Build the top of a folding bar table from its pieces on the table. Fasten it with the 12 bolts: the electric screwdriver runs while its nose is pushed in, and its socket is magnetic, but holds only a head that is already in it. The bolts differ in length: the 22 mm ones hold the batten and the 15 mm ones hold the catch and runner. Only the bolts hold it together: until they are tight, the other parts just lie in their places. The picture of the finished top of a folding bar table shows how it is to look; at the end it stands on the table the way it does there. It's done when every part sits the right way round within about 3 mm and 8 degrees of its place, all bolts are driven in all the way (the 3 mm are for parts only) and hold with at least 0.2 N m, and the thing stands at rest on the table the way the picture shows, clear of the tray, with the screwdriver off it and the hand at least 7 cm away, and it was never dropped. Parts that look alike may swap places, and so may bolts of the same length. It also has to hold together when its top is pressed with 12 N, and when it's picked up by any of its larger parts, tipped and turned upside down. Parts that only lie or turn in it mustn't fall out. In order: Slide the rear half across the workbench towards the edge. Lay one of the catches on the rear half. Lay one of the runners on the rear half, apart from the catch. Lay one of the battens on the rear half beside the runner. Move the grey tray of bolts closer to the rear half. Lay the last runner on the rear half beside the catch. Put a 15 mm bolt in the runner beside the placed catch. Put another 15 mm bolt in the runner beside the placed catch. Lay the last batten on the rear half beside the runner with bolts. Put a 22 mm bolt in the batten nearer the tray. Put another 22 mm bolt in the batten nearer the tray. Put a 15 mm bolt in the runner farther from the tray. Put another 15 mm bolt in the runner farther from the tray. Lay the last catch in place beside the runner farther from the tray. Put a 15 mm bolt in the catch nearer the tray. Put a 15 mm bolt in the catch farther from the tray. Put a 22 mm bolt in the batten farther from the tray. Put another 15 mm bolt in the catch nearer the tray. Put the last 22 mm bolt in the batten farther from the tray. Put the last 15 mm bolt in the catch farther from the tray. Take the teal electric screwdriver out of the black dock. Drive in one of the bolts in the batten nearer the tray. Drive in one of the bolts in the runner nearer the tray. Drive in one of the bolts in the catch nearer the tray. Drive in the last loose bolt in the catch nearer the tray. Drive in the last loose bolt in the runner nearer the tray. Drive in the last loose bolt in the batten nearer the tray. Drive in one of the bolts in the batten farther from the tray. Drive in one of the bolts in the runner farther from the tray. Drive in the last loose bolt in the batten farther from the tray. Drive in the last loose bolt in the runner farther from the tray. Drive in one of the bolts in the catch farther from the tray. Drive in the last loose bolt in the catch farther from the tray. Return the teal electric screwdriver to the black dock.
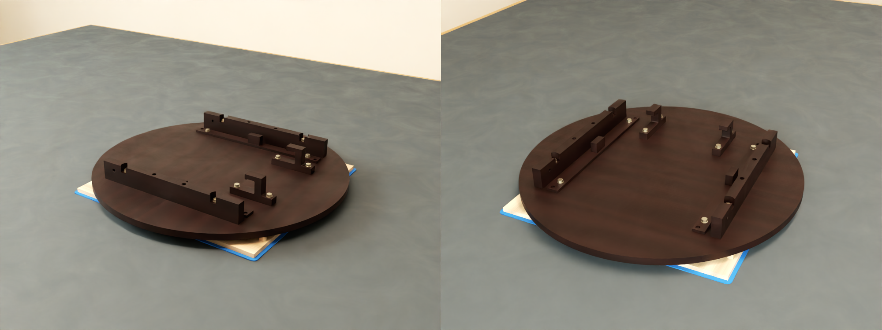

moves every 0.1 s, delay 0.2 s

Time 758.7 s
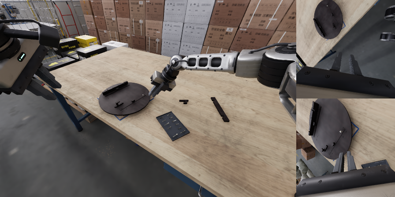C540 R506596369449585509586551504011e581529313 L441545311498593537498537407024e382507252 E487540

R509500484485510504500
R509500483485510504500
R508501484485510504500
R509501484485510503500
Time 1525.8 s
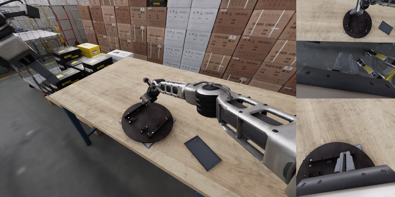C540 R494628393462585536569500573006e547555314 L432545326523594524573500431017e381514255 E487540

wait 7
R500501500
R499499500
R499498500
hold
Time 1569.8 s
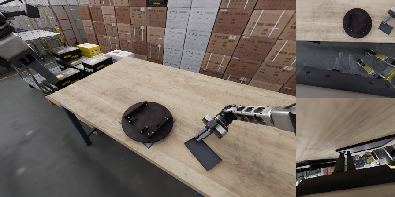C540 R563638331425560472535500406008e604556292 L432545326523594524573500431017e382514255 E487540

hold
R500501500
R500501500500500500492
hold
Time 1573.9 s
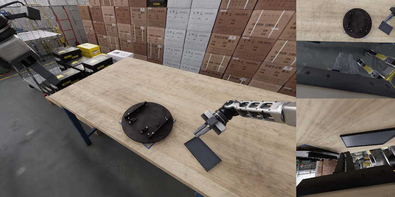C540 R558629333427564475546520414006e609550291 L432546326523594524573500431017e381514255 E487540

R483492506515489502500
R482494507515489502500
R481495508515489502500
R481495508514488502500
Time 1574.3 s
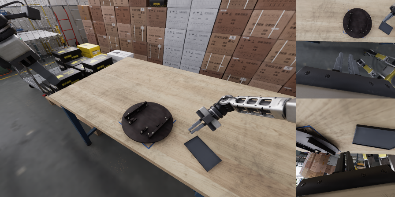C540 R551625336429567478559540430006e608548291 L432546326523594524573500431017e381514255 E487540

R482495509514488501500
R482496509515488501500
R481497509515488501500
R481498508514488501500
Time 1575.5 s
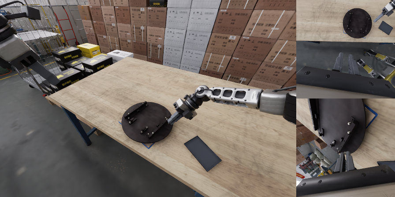C540 R526621347436576485576565506006e597550301 L432546326523594524573500431017e381514255 E487540

R482499507513487500500
R482499508513486500500
R481499507513486500500
R481498507512487500500
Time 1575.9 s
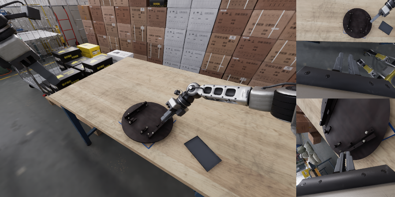C540 R518621351439578488572561534006e592550305 L432546326523594524573500431017e381514255 E487540

R481497507512486499500
R481498507513486499500
R480499507513486499500e484497509
R480500508512486499500
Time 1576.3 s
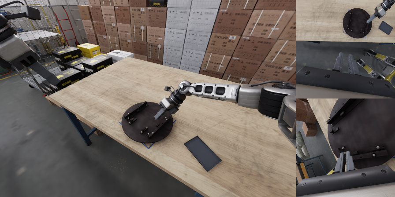C540 R510620354442581491562551559006e586550308 L432546326523594524573500431017e381514255 E487540

R480500509512486499500
R480501508512486499500
R480502508511485499500
R481502508511485499500
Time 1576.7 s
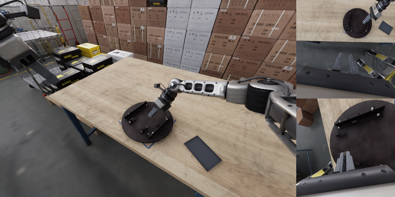C540 R501619357445583494548537579006e578550312 L432546326523594524573500431017e381514255 E487540

R481504508511485499500
R481506508512485498500
R482509507511486498500
R485511507511486498500
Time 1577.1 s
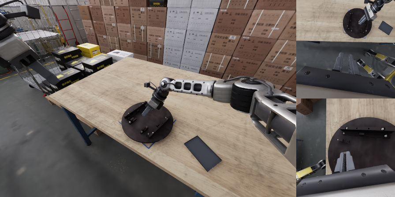C540 R493621361448585496528522593006e568552314 L432546326523594524573500431017e381514255 E487540

R488514506509488499500
R491516504507491499500
R494515502504494499500
R497511501
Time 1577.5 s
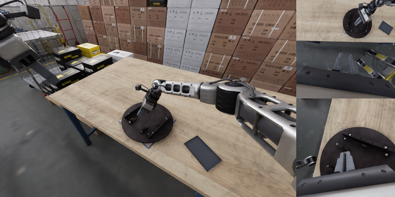C540 R487626364451587498510508599006e559555314 L432546326523594524573500431017e381514255 E487540

R498506500501500500500
hold
hold
hold
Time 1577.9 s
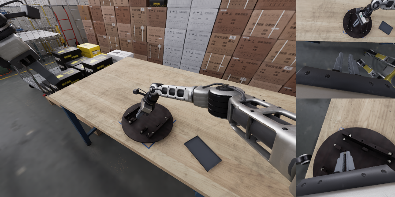C540 R485630364452587499506504600006e557557314 L432546326523594524573500431017e381514255 E487540

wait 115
R498500500
R496501500
R495503500
R496504500
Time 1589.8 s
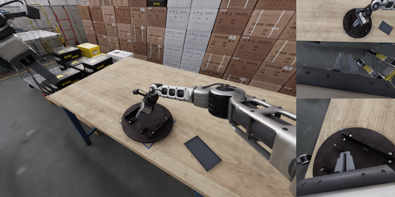C540 R485630364452587499507504600006e556557314 L432546326523594524573500431017e381514255 E487540

R498503500
R500502501
hold
hold
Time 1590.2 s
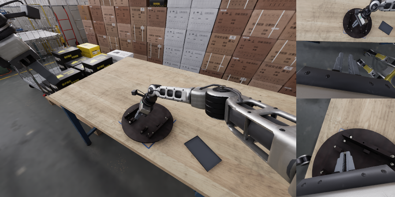C540 R484632364452588499507504600006e554558314 L432546326523594524573500431017e381514255 E487540

hold
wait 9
R499501499
hold
R499502500
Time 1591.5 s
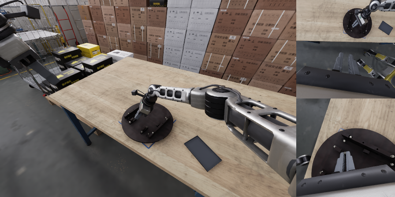C540 R484632364452588499507504600006e554558314 L432546326523594524573500431017e381514255 E487540

hold
R500502500
hold
hold
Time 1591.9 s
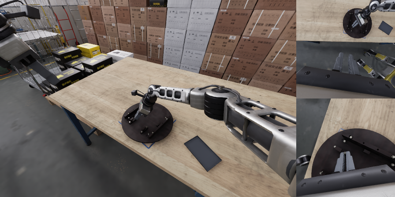C540 R483632364451587499507504600006e554558314 L432546326523594524573500431017e381514255 E487540

hold
hold
hold
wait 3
R500500500
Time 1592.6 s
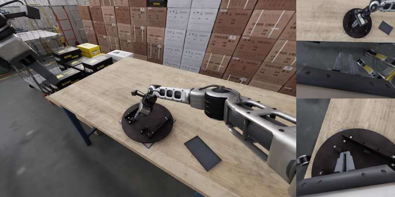C540 R483632364451587499507504600006e554558314 L432546326523594524573500431017e381514255 E487540

R500498500
R500497500
R501498500
R501501500
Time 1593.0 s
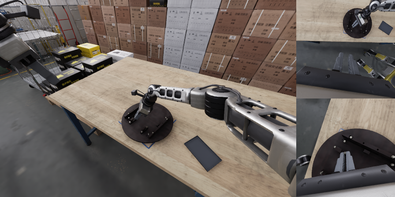C540 R483631364452588499507504600006e555557314 L432546326523594524573500431017e381514255 E487540

hold
R500503500
R500503500
hold
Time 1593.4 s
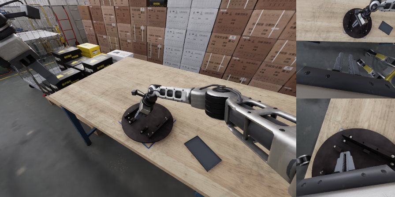C540 R484632364452588499507504600006e554558314 L432546326523594524573500431017e381514255 E487540

R500502500
hold
hold
hold
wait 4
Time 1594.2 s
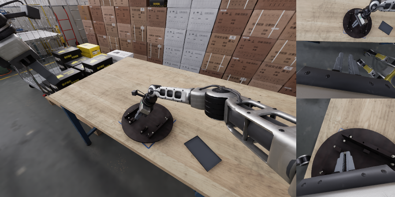C540 R484632364451587499507504600006e554558314 L432546326523594524573500431017e381514255 E487540

hold
R500500500
R500498499
R499497499
R499498500
R499501501
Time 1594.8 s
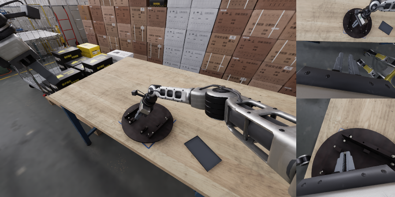C540 R484632364452588499507504600006e555557314 L432546326523594524573500431017e381514255 E487540

R499502501
R499503500
hold
R500502500
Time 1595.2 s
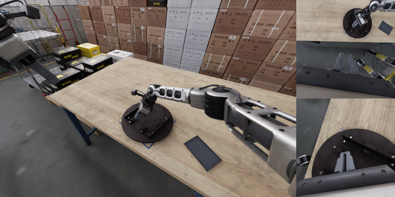C540 R483632364452588499507504600006e554558314 L432546326523594524573500431017e381514255 E487540

hold
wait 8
R501500500
R501498500
hold
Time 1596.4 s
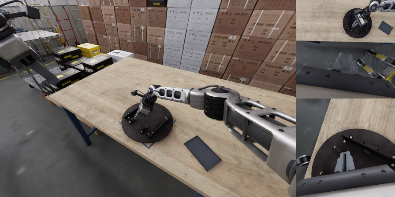C540 R483632364451587499507504600006e554558314 L432546326523594524573500431017e381514255 E487540

R500498500
R500500500
R500502499
R500503499
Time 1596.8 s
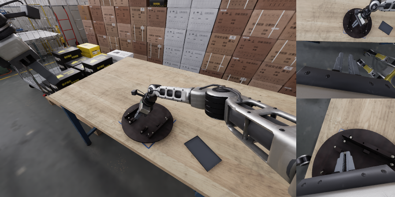C540 R483631364452588499507504600006e554558314 L432546326523594524573500431017e381514255 E487540

R500503499
hold
R500501500
hold
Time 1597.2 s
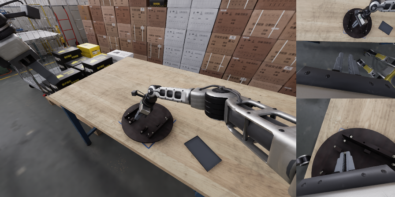C540 R483633364452588499507504600006e554558314 L432546326523594524573500431017e381514255 E487540

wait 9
R500501500
hold
hold
hold
hold
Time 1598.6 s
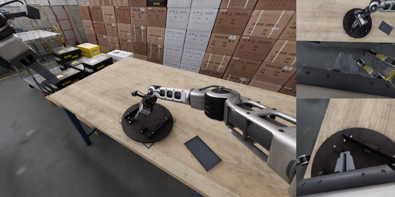C540 R483633364452588499507504600006e554558313 L432546326523594524573500431017e381514255 E487540

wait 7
R500501500
hold
R500501499
hold
R501501500
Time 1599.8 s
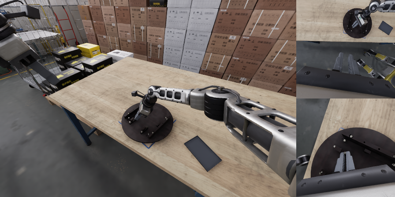C540 R483633364452587499507504600006e554559313 L432546326523594524573500431017e381514255 E487540

hold
hold
hold
hold
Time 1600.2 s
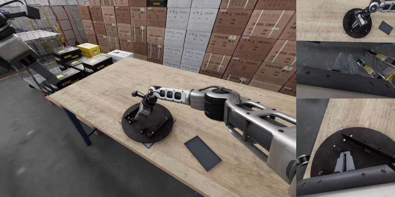C540 R484633364452587499507504600006e554559313 L432546326523594524573500431017e381514255 E487540

hold
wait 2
R500500500500500500514
R500500500500500500505
hold
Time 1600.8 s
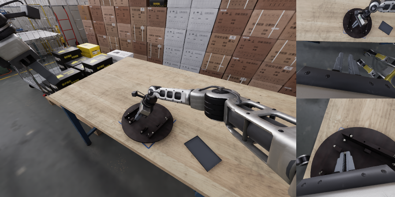C540 R484633364452588499507504600006e554559313 L432546326523594524573500431017e381514255 E487540

hold
hold
hold
hold
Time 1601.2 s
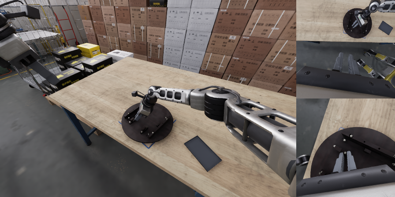C540 R484633364452588499507504600011e554559313 L432546326523594524573500431017e381514255 E487540

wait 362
R500499500
R500496499
R501492499
R502488500
R503485500
R503481498
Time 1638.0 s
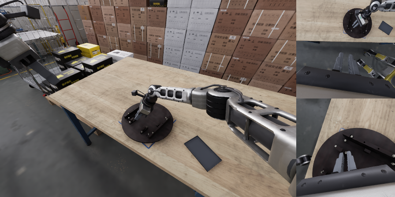C540 R484630363452587500507504600011e556557314 L432546326523594524573500431017e381514255 E487540

R502478497
R502476496
R503477494
R505481492
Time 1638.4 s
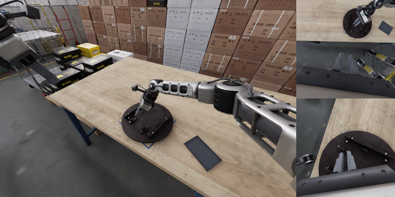C540 R485621362452588500507504600011e562551315 L432546326523594524573500431017e381514255 E487540

R506487493
R504494495
R502499497
hold
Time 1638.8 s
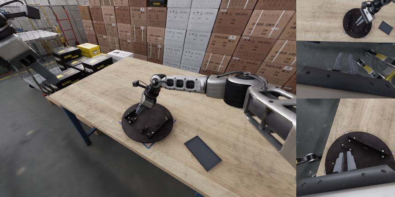C540 R487615360452588500507504600011e567548315 L432546326523594524573500431017e381514255 E487540

hold
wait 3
R500500499
hold
R500500500
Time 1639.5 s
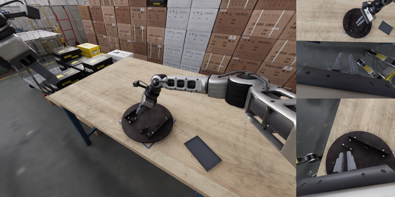C540 R487615359452587499507504600011e568548315 L432546326523594524573500431017e381514255 E487540

hold
R500500500 B500500498
R504500501 L503500502500501500500 B500500491
R510500501500502500500 L508500505500502500500 B500500482
R516500502500503500500 L513500508500503500500 B500500472
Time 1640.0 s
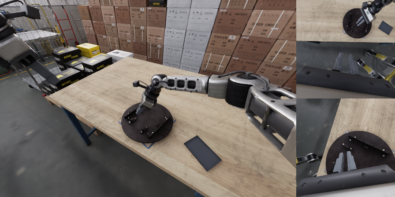C540 R488615359452588499507504600011e568548315 L432546327523594524572500431017e382514255 E487540

R519500502500504500500e515495497 L515500509500504500500 B500500464
R519500501499504500500 L515500509500504500500 B500500456
R518500500499504500500 L514500508500504500500 B500500449
R518501501500503500500 L514500508501503500500 B500500441
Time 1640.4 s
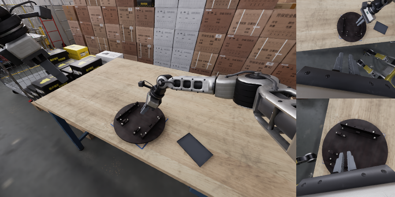C540 R495616360452588502512505599011e574547314 L438546330524594523568500427017e385514260 E487540

R516500501500503500500 L514500507501503500500 B500500435
R515500500500503500500 L512500506500503500500 B500500430
R513500499500503500500 L510500506500503500500 B500500426
R511500500 L509500505500502500500 B500500423
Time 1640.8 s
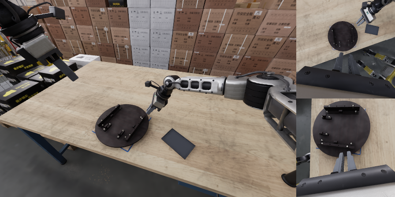C540 R502616360452588504517505598011e580546312 L444547333525594522565500424017e388513265 E487540

R509500500500501500500 L508499503500502500500 B500500420
R507500500500502500500 L506499502 B500500419
R505500500 L504500502 B500500418
R502500499 B500500419
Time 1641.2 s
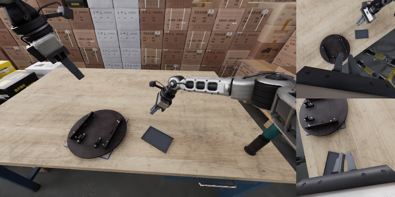C540 R506616360452588506520505598011e584546310 L447546335526594521562500422017e391513268 E487540

B500500421
R498500500 L498500499 B500500424
R496500500500499500500 L496500498 B500500427
R493500500500498500500 L494500497500499500500 B500500432
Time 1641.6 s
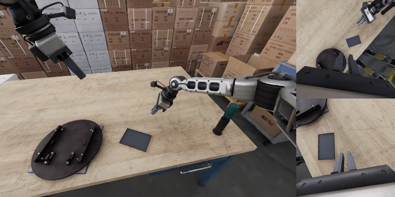C540 R507616360452587506520505598011e584546310 L447547335526594521562500422017e391513268 E487540

R490500500500498500500 L492500496500498500500 B500500438
R488500500500498500500 L491499495501498500500 B500500445
R487500500500497500500 L489500494501497500500 B500500451
R485500500500497500500 L488500494500497500500 B500500459
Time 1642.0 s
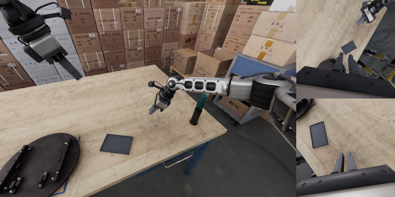C540 R503616360452587504518505598011e581546311 L444546333525594522564501423017e389513265 E487540

R484500500500497500500 L487500493500497500500 B500500467
R482500499500496500500 L486500492500496500500 B500500476
R481499499500496500500 L485500491500496500500 B500500485
R480499499500496500500 L484500491500496500500
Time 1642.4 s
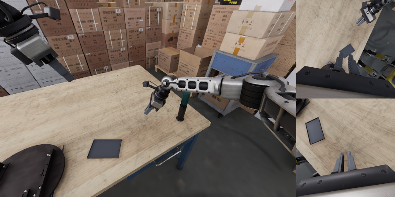C540 R496616360451587502512505599011e575547313 L439546330524594523568501427017e385514261 E487540

R481500498500496500500 L485500491500496500500
R485500498 L488500492500497500500
R492500499500499500500 L494500495
R497500501 L498500498
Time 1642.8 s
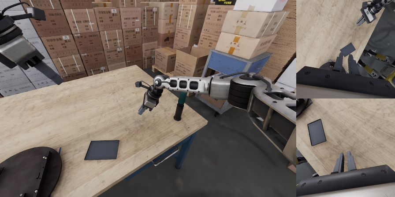C540 R488616359451587499507505600011e568548315 L433547327523594525572501431017e382515256 E487540

R498500500500499500500
L499500500
hold
hold
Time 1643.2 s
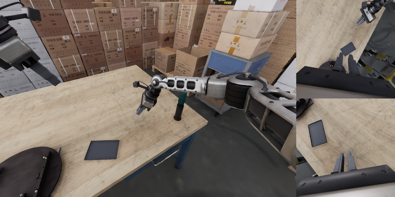C540 R487616359451587498506505600011e567549315 L432546326523594525572501431017e381515255 E487540

hold
R500500500
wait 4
E506500
E526500
E555500
E579500
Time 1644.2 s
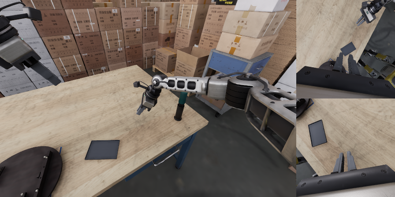C540 R491616359451587500509505599011e570549313 L435546328523594524570501429017e382515259 E489540

E585500
E567500
hold
hold
